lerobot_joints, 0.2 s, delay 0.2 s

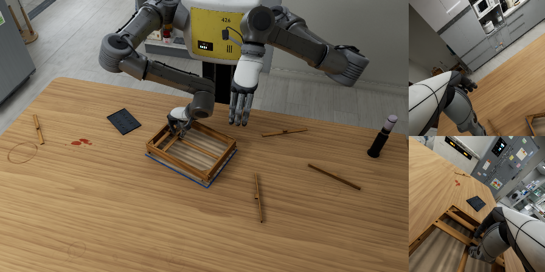R joints 92 28 -97 114 108 -100 -147, 462 -75 843, -3 -5 -100, -36 -93 6, 11, tips 15 31 134, 17 70 136, 7 47 80, -11 43 72. L joints 79 59 -42 121 71 -103 71, 619 184 1179, 0 0 -100, -100 0 0, 104, tips 9 10 133, 25 -112 135, 7 -113 135, -11 -113 131. Torso joints 670. Base. Camera 1333 275 1816, -66 -18 -73, -26 97 -1
{"right_j1.pos": 92.0, "right_j2.pos": 27.5, "right_j3.pos": -96.6, "right_j4.pos": 114.0, "right_j5.pos": 108.1, "right_j6.pos": -100.2, "right_j7.pos": -146.8, "right_grip.pos": 11, "right_thumb_x.pos": 15.3, "right_thumb_y.pos": 31.1, "right_thumb_z.pos": 134.2, "right_index_x.pos": 16.8, "right_index_y.pos": 69.9, "right_index_z.pos": 135.6, "right_middle_x.pos": 7.1, "right_middle_y.pos": 47.2, "right_middle_z.pos": 80.0, "right_ring_x.pos": -11.0, "right_ring_y.pos": 43.2, "right_ring_z.pos": 71.6, "left_j1.pos": 79.5, "left_j2.pos": 59.4, "left_j3.pos": -41.7, "left_j4.pos": 121.3, "left_j5.pos": 71.3, "left_j6.pos": -103.2, "left_j7.pos": 71.0, "left_grip.pos": 100, "left_thumb_x.pos": 8.8, "left_thumb_y.pos": 9.9, "left_thumb_z.pos": 133.1, "left_index_x.pos": 24.9, "left_index_y.pos": -112.5, "left_index_z.pos": 134.8, "left_middle_x.pos": 6.5, "left_middle_y.pos": -112.6, "left_middle_z.pos": 135.3, "left_ring_x.pos": -11.4, "left_ring_y.pos": -113.2, "left_ring_z.pos": 131.3, "t1.pos": 669.7, "forward.pos": 0.0, "left.pos": 0.0, "turn_left.pos": 0.0}

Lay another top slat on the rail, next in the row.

{"right_j1.pos": 96.4, "right_j2.pos": 30.8, "right_j3.pos": -94.6, "right_j4.pos": 116.0, "right_j5.pos": 112.7, "right_j6.pos": -101.7, "right_j7.pos": -148.0, "right_grip.pos": 10, "right_thumb_x.pos": 15.1, "right_thumb_y.pos": 31.3, "right_thumb_z.pos": 134.2, "right_index_x.pos": 16.6, "right_index_y.pos": 70.2, "right_index_z.pos": 135.5, "right_middle_x.pos": 7.0, "right_middle_y.pos": 47.4, "right_middle_z.pos": 80.1, "right_ring_x.pos": -11.0, "right_ring_y.pos": 43.2, "right_ring_z.pos": 71.7, "left_j1.pos": 80.2, "left_j2.pos": 59.7, "left_j3.pos": -42.2, "left_j4.pos": 121.0, "left_j5.pos": 71.8, "left_j6.pos": -102.9, "left_j7.pos": 71.1, "left_grip.pos": 100, "left_thumb_x.pos": 8.8, "left_thumb_y.pos": 9.9, "left_thumb_z.pos": 133.1, "left_index_x.pos": 24.9, "left_index_y.pos": -112.5, "left_index_z.pos": 134.8, "left_middle_x.pos": 6.5, "left_middle_y.pos": -112.6, "left_middle_z.pos": 135.3, "left_ring_x.pos": -11.4, "left_ring_y.pos": -113.2, "left_ring_z.pos": 131.3, "t1.pos": 666.6, "forward.pos": 0.0, "left.pos": 0.0, "turn_left.pos": 0.0}
